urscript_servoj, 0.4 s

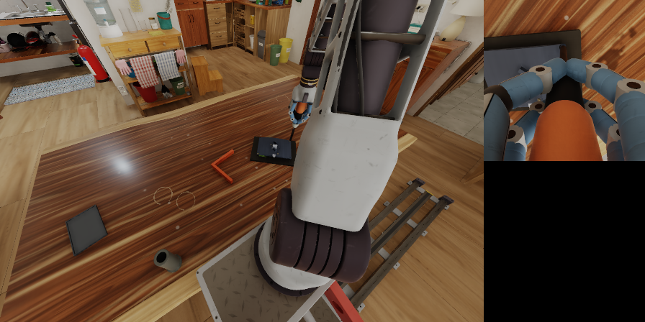R joints 48 29 107 -1 45 90, 648 -394 924, -1 -1 -100, -74 -68 1, 0, tips 20 -4 145, 18 8 146, -18 7 145, -18 -6 146. Torso joints 381. Base. Head -34 50. Camera 286 147 1348, 53 -36 -77, -56 -83 0
servoj([0.8333, 0.5006, 1.8610, -0.0092, 0.7771, 1.5773])
rq_move(255)
set_thumb([0.020, -0.004, 0.145])
set_index([0.018, 0.008, 0.146])
set_middle([-0.018, 0.007, 0.145])
set_ring([-0.018, -0.006, 0.146])
set_torso([0.381])
set_base([0.000, 0.000, 0.0000])
set_head([-0.5948, 0.8728])

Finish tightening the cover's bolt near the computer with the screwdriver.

servoj([0.8400, 0.4986, 1.8716, -0.0093, 0.7680, 1.5710])
set_thumb([0.018, 0.003, 0.141])
set_index([0.018, -0.009, 0.137])
set_middle([-0.018, -0.009, 0.138])
set_ring([-0.018, 0.013, 0.137])
set_torso([0.365])
